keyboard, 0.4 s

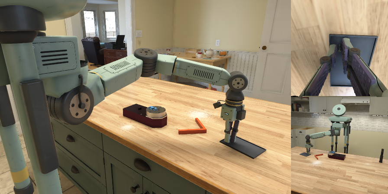R 348 433 742, 0 100 0, 80 0 60, 11. Base. Camera 1222, 0 32 95, 100 1 0

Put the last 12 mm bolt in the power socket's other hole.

> f8
